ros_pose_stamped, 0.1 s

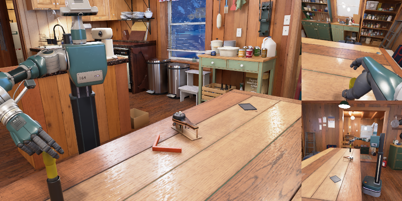R 673 -234 214, 0 54 -84, 99 14 9, 73, tips 15 3 125, 24 91 126, 6 91 125, -10 41 66, -21 39 59. Base. Camera 1394 -251 558, -86 41 -30, 44 90 -4
pose: {position: {x: 0.6734, y: -0.2335, z: 0.2141}, orientation: {x: -0.621, y: -0.733, z: -0.213, w: 0.180}}
gripper: {position: 0.0732}
thumb: {thumb_x: 0.0152, thumb_y: 0.0029, thumb_z: 0.1249}
index: {index_x: 0.0238, index_y: 0.0909, index_z: 0.1256}
middle: {middle_x: 0.0062, middle_y: 0.0913, middle_z: 0.1252}
ring: {ring_x: -0.0103, ring_y: 0.0406, ring_z: 0.0656}
little: {little_x: -0.0208, little_y: 0.0388, little_z: 0.0595}
base: {forward: 0.0000, left: 0.0000, turn_left: 0.000}

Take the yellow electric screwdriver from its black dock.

pose: {position: {x: 0.6727, y: -0.2322, z: 0.1832}, orientation: {x: -0.621, y: -0.732, z: -0.214, w: 0.179}}
gripper: {position: 0.0736}
thumb: {thumb_x: 0.0152, thumb_y: 0.0026, thumb_z: 0.1248}
index: {index_x: 0.0238, index_y: 0.0911, index_z: 0.1255}
middle: {middle_x: 0.0062, middle_y: 0.0915, middle_z: 0.1252}
ring: {ring_x: -0.0103, ring_y: 0.0407, ring_z: 0.0656}
little: {little_x: -0.0207, little_y: 0.0388, little_z: 0.0595}
